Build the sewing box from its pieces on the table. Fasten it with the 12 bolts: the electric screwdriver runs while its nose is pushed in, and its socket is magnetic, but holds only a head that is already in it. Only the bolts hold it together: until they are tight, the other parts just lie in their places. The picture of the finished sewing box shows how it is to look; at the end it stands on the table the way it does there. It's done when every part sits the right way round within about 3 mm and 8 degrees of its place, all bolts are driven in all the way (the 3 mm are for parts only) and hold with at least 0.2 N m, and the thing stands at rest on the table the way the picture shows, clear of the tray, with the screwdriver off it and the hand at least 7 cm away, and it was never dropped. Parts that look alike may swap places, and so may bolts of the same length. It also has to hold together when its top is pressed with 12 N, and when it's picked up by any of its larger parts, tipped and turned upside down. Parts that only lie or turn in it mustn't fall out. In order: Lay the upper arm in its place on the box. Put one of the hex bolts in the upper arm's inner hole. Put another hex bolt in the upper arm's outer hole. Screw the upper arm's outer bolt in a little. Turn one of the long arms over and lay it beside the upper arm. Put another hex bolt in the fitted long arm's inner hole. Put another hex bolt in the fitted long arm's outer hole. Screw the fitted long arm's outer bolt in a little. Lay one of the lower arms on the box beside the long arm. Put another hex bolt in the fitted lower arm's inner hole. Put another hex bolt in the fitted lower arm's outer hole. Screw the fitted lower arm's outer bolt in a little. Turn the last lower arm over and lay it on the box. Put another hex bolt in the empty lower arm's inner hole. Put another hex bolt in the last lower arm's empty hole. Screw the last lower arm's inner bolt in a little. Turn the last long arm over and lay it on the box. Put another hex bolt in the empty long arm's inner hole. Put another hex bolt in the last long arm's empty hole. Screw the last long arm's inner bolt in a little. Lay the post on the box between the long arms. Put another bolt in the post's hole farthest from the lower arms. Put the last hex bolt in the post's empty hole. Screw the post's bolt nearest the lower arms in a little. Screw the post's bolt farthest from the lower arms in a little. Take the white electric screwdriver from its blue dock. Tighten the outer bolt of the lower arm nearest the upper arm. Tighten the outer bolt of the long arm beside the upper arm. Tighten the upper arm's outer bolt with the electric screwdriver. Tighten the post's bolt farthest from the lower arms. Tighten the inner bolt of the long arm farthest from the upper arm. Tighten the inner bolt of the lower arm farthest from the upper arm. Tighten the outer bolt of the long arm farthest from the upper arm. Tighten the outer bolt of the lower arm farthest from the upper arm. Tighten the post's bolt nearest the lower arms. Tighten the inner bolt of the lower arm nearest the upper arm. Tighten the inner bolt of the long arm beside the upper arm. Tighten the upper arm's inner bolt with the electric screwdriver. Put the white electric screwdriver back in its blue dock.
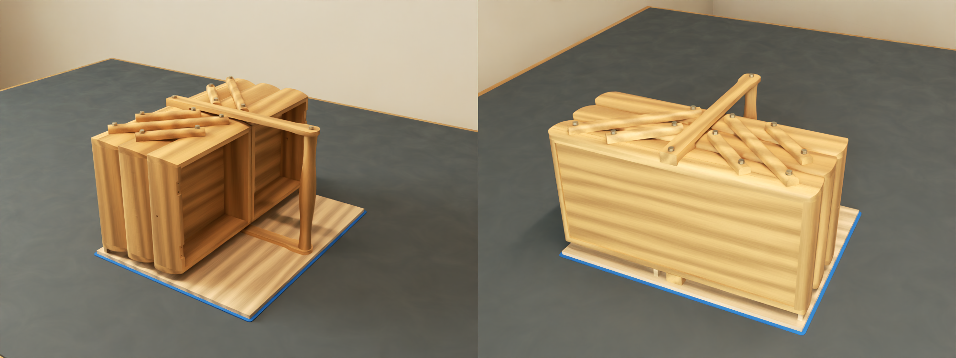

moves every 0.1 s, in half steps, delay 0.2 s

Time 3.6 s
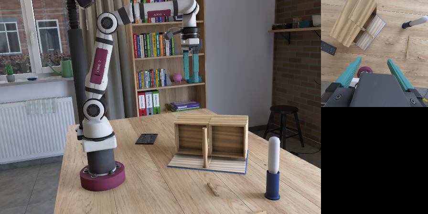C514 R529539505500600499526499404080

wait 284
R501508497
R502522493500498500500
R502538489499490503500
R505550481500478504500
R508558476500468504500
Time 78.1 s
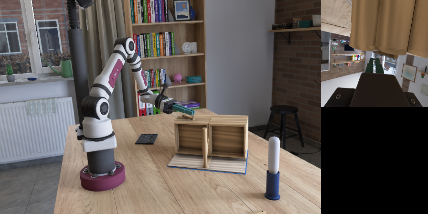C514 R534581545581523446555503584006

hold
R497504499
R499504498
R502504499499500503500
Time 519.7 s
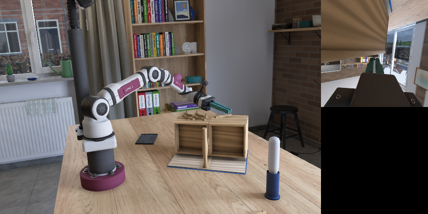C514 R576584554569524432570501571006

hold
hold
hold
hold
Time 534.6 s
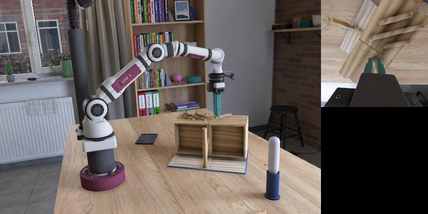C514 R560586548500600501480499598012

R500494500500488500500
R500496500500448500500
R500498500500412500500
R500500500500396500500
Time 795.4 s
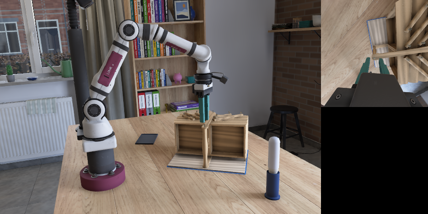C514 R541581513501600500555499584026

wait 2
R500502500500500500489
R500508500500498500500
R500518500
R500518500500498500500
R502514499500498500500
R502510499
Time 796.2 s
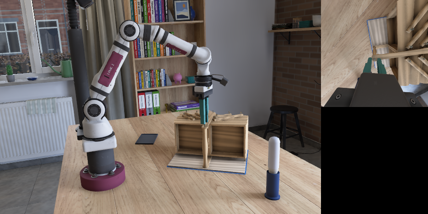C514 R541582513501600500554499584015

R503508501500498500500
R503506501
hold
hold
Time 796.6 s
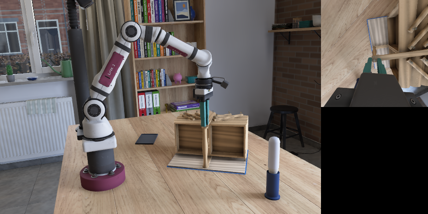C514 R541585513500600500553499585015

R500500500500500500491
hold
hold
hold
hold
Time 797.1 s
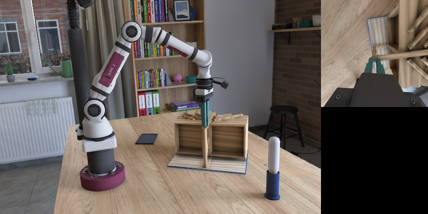C514 R541585513500600500553499585007

hold
R498504501
hold
R496506501
R496506501500532500500
R496504501501576502500
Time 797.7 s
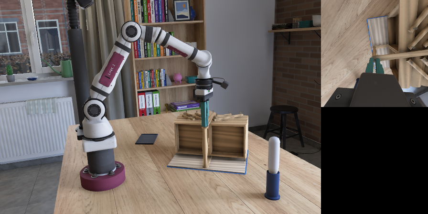C514 R541585513501600500553499585006

R498504501501602502500
R497504499501610502500
R498504501501612502500
R500502500500612500500
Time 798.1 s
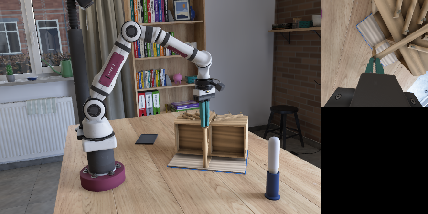C514 R541586513501600500584499554006

R500502500500612500500
R500502500500612500500
R501502502501610502500
R501502502501610502500
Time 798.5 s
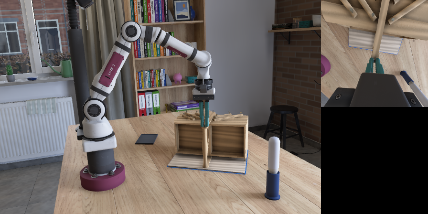C514 R541586513501600499597499476006

R501502502502610499500
R500502500502610499500
R497502499500610500500
R497500499501610502500
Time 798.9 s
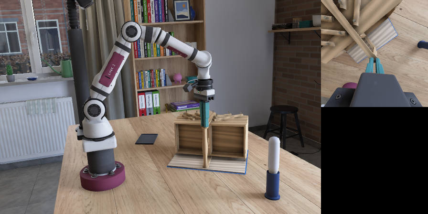C514 R541586513500600499550499413006

R497500499501610502500
R498500501501610502500
R498500501501610502500
R498500501500610500500
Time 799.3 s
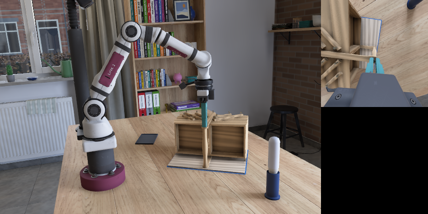C514 R542586513500600499462499407006

R498500501500610500500
R500500500502610499500
R501500502503610501500
R498500501501610502500
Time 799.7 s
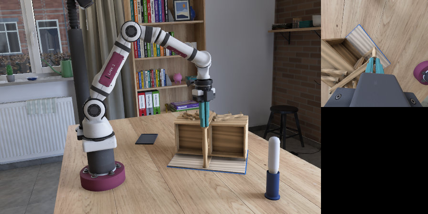C514 R542586513499600499411499454006

R498498501500610500500
R498498501500610500500
R500498500502610499500
R500500500500610500500
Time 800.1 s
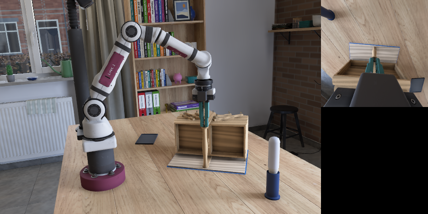C514 R541586512499600500409499542006

R500500500500610500500
R500500500500608500506
R502500499500580500500
R502500499500536500500
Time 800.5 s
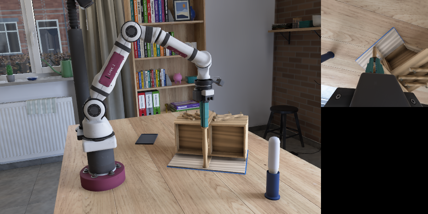C514 R541586512500600501467499595006

hold
hold
R500498500
R500494500
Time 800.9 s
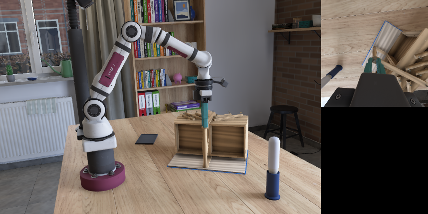C514 R541586512500600501493499600012

R501494502500470500500
R499498503500426500500
R498500501500400500500
R500500500500394500500
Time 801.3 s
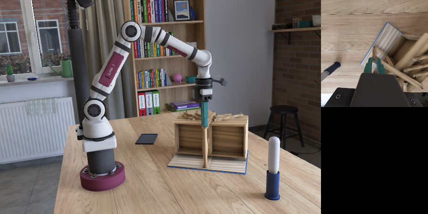C514 R541585512500600501485499599012

R502500499500394500500
R500500500500392500500
R500500500500392500500
R500500500500394500500
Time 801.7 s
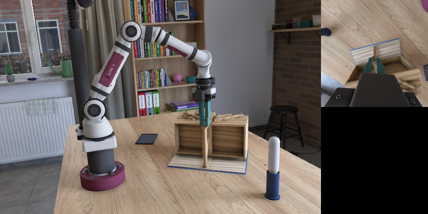C514 R542585513499600501415499553012

R500500500500394500500
R500500500500392500500
R500500500500392500500
R500500500500394500500
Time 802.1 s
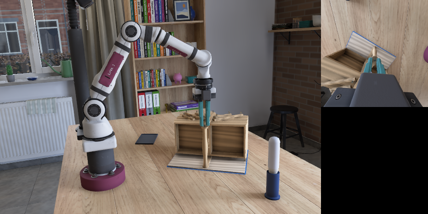C514 R542585513499600500402499478012

R500502500500394500500
R500502500500394500500
R499500498500392500500
R499500498499394498500
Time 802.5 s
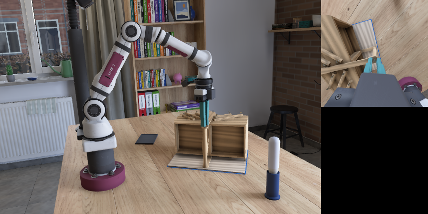C514 R542585513499600500446500416012

R500500500497424499500
R500500500498466501500
hold
R500500500500500500494
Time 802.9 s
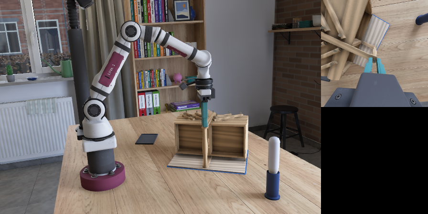C514 R541585513500600499507499400012

hold
hold
hold
hold
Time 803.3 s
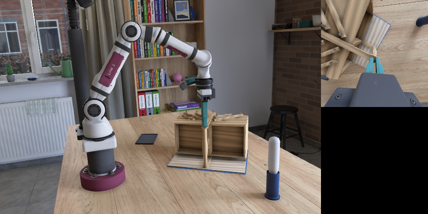C514 R542585513500600499508499400006

R500502500
R502504499
R502506499500530500500
R500504500500570500500
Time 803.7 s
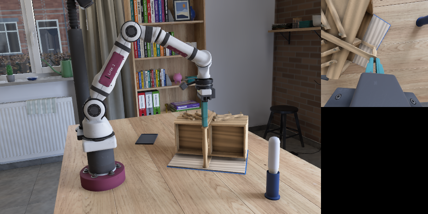C514 R542585513500600499507499400006

R500504500500596500500
R500504500502602499500
R500502500502602499500
R500502500500604500500
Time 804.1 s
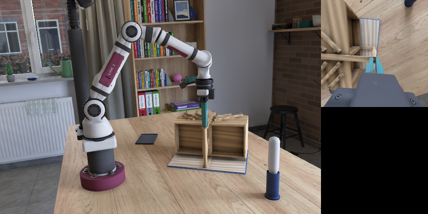C514 R542586513499600499458499409006

R500502500501604502500
R498502501500602500500
R499502503500574500500
R501502502502532499500
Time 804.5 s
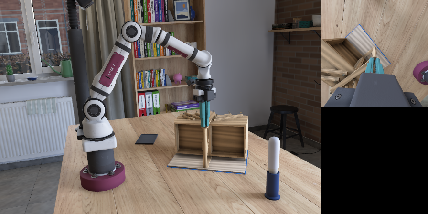C514 R542586513499600500407499462006

hold
R501502502502500499500
R501502502500500500500
hold
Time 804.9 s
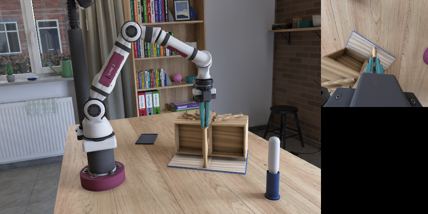C514 R542586512499600500401499485006

hold
hold
hold
hold
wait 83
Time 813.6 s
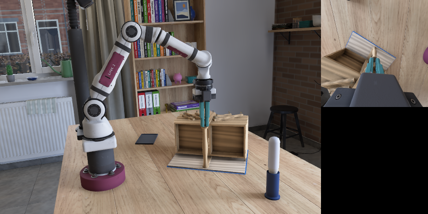C514 R542586513499600500401499486006

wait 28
R500502500502498499508
hold
hold
hold
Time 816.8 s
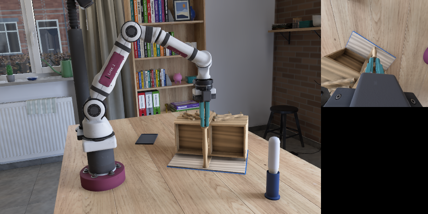C514 R542586513499600500401499486009

R500496500500500500500
R500490500
R503484497
R510480487497500499500
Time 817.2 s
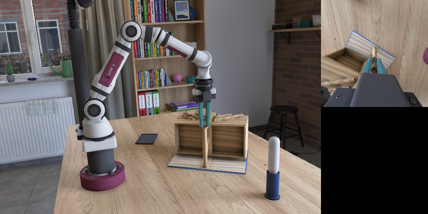C514 R542586513499600500401499486014

R521476472494496496500
R539474452489488489500
R555476438486484486500
R565482430482482486500
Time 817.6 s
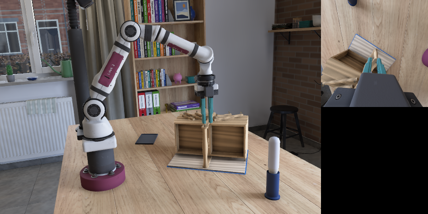C514 R545581508501600498401501483014

R569486424480482486540
R571490418478482487540
R570490417476482488540
R568488415476482488532
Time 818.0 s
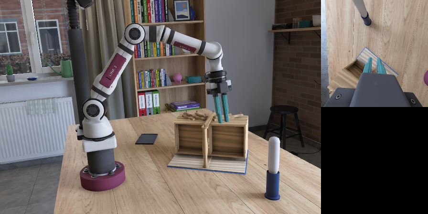C514 R557577495510599488404507472014

R568488415477482490500
R567490414475482491500
R565492414474484493500
R562492418474484493500
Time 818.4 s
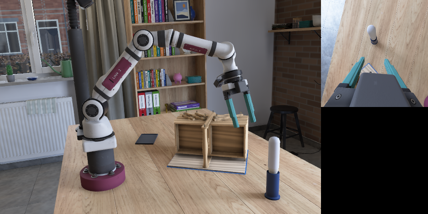C514 R571575478519595475409508459060

R556492424474484493500
R547494434476486494500
R539498446481488497500
R528504461488492496500
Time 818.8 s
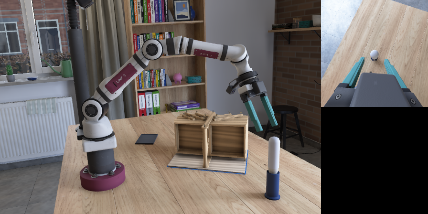C514 R585574459527588460416502446060

R518506476
R508504488
R503500497497500499500
hold
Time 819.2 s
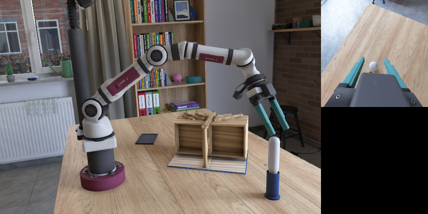C514 R590574452530584456418499443060

hold
hold
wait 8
R500508500500500500490
R499536498
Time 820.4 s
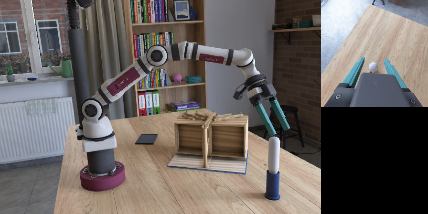C514 R590574452530584455418499443060

R500564496
R503576497
R504576499
R503566501
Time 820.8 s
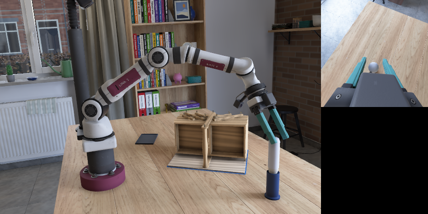C514 R590583451530584455418499443050

R501554502
R501542502
R501532502
R501524502
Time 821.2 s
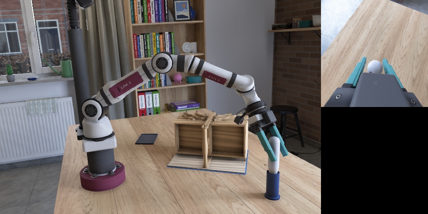C514 R590597451530584455418499443050

R500518500
R500512500
R500508500
hold
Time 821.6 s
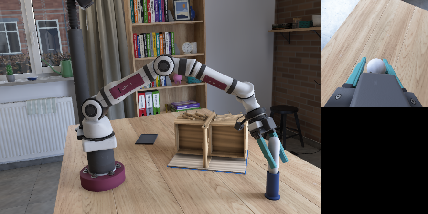C514 R591601452530584455418499443050

hold
R500500500500500500460
R500500500500500500460
R500500500500500500460
R500500500500500500460
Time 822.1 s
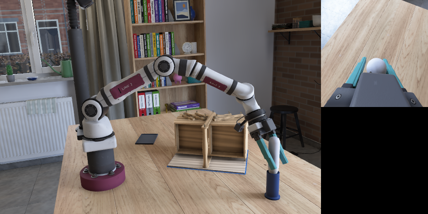C514 R591602452530584455418499443050

hold
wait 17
R500496500
R502488499
R500476500
